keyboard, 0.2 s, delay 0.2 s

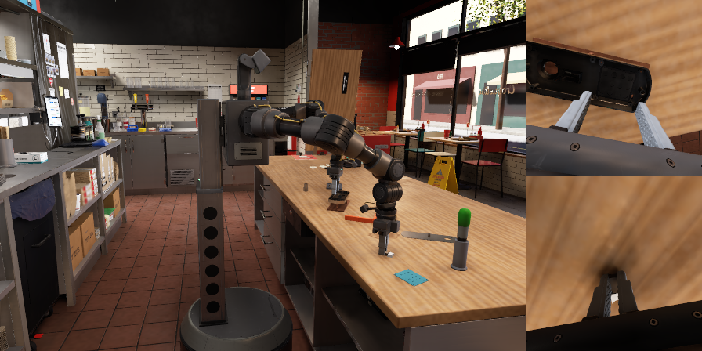R 413 499 1179, -1 100 -1, 59 1 81, 11. L 358 421 1751, -1 100 1, -37 1 -93, 64. Base. Camera 1272, 0 19 98, 100 0 0

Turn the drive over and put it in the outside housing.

R> r8 x10 L> r1 w1 k2 z3
